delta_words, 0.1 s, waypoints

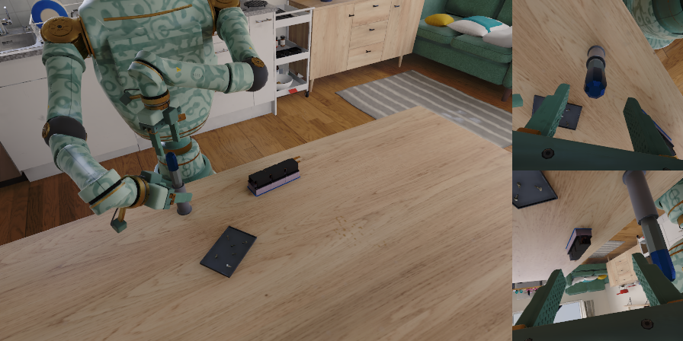R -232 552 612, 38 64 67, -87 0 49, 75. L -266 504 754, 0 100 0, 44 0 90, 62. Base. Camera 1517, -3 63 78, 100 5 0

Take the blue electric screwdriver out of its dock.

R right 0 tipaway 0 L down 1 B500500500
